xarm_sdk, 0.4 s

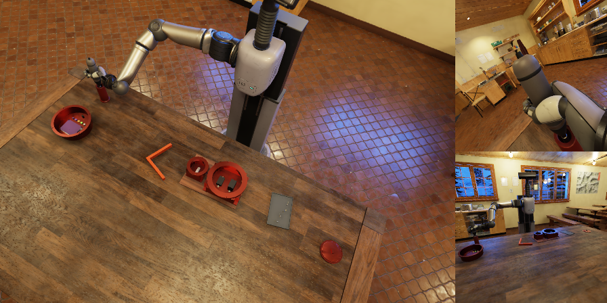R 370 -685 169, 49 -84 -22, -87 -50 -3, 0, tips 14 41 101, 18 47 105, 4 46 104, -11 46 104. Base. Camera 977 258 1168, -50 -17 -85, -47 88 10
arm.set_servo_cartesian([370.0, -684.6, 168.9, -172.9, -77.4, -67.1])
arm.set_gripper_position(0)
arm.move_thumb(14.1, 40.6, 100.6)
arm.move_index(17.8, 47.1, 104.7)
arm.move_middle(3.8, 45.9, 104.0)
arm.move_ring(-10.9, 46.1, 103.7)
base.move(0.0, 0.0, 0.0)

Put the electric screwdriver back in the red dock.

arm.set_servo_cartesian([369.6, -683.6, 165.6, -174.9, -77.1, -65.1])
arm.move_thumb(16.9, 48.4, 96.9)
arm.move_index(16.6, 38.2, 100.5)
arm.move_middle(3.9, 45.8, 104.0)
arm.move_ring(-10.9, 45.6, 103.6)
